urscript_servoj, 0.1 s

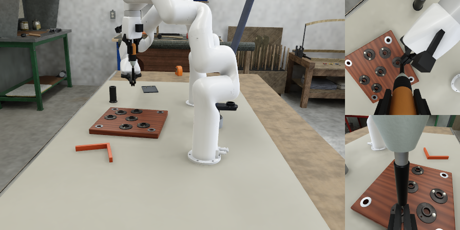R joints 70 29 -81 132 71 105 27, 405 -165 169, -26 84 -47, 96 29 0, 3. L joints 62 21 -10 72 4 87 18, 396 -139 339, 0 -1 -100, -57 -82 1, 31. Camera 164 1414 565, 2 -94 -34, -100 -3 2
servoj([1.2143, 0.5063, -1.4127, 2.3125, 1.2331, 1.8251, 0.4746]) # right
rq_move(247) # right
servoj([1.0754, 0.3709, -0.1726, 1.2500, 0.0645, 1.5178, 0.3102]) # left
rq_move(166) # left

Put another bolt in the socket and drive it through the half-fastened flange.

servoj([1.2156, 0.5120, -1.4159, 2.3113, 1.2356, 1.8321, 0.4726]) # right
rq_move(204) # right
servoj([1.0756, 0.3720, -0.1728, 1.2464, 0.0637, 1.5215, 0.3108]) # left
rq_move(199) # left
